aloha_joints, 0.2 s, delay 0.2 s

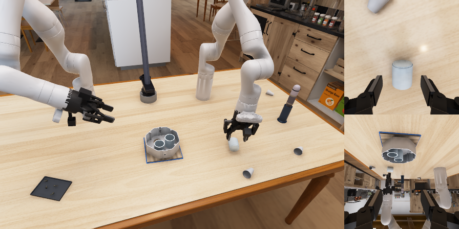R joints -25 27 -3 119 -52 72 -32, 397 -217 985, 0 83 -56, -100 0 0, 62. L joints 10 35 8 105 -7 40 22, 505 288 840, 1 0 -100, -35 -94 0, 62. Camera 1028 -170 1438, -76 24 -61, 28 96 2
[0.181, 0.615, 0.133, 1.830, -0.119, 0.700, 0.375, 0.73, -0.443, 0.480, -0.052, 2.081, -0.911, 1.264, -0.565, 0.73]

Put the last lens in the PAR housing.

[0.176, 0.673, 0.120, 1.849, -0.129, 0.624, 0.389, 0.73, -0.443, 0.480, -0.052, 2.081, -0.911, 1.264, -0.566, 0.73]
